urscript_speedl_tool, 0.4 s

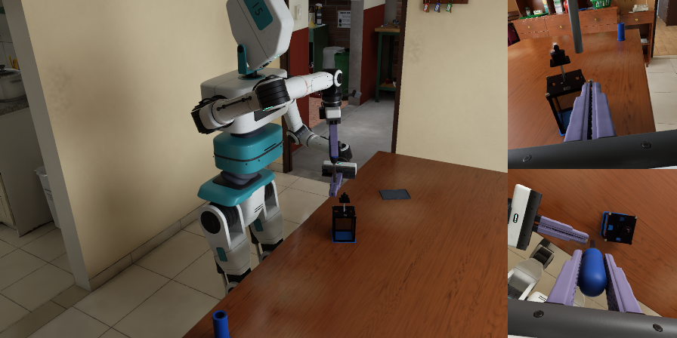R 249 636 1536, 5 100 -3, -10 -3 -99, 31. L 251 812 1555, -31 22 -92, -95 0 32, 2. Base. Camera 1700, -2 41 91, 100 5 0

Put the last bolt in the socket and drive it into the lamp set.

speedl(in_tool([-0.054, -0.039, 0.027, 0.05, -0.09, -0.02]), a=5) # right
rq_move(212) # right
speedl(in_tool([-0.004, 0.038, -0.015, 0.01, 0.05, 0.00]), a=5) # left
rq_move(252) # left
set_base([0.000, 0.000, 0.000])
